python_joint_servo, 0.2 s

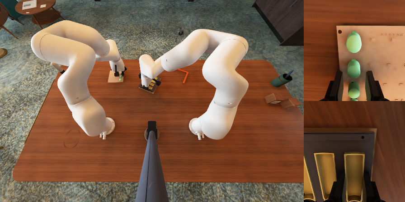R joints 58 19 -9 124 4 37 159, 380 39 51, 0 0 -100, -92 40 0, 22. L joints 41 21 -34 128 19 40 -4, 506 274 41, -7 0 -100, -5 100 0, 31. Camera -100 0 786, 42 0 -91, 0 -100 0
right.servo_j([1.009, 0.340, -0.151, 2.169, 0.077, 0.637, 2.780])
right.gripper.move(0.022)
left.servo_j([0.721, 0.361, -0.599, 2.239, 0.331, 0.703, -0.071])
left.gripper.move(0.031)

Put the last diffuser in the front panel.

right.servo_j([1.009, 0.341, -0.151, 2.170, 0.078, 0.634, 2.781])
right.gripper.move(0.014)
left.servo_j([0.717, 0.360, -0.597, 2.239, 0.335, 0.703, -0.080])
